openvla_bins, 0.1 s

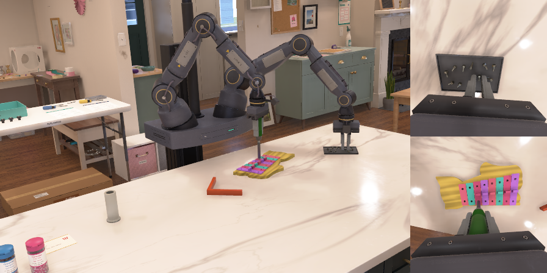R 228 -17 1906, 6 96 29, -57 27 -77, 29. L 635 47 2014, 6 96 28, 97 1 -24, 12. Base. Camera 1434, -7 -96 -28

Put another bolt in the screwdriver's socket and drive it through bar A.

128 128 128 128 128 128 0 128 129 128 128 128 128 27 128 128 128
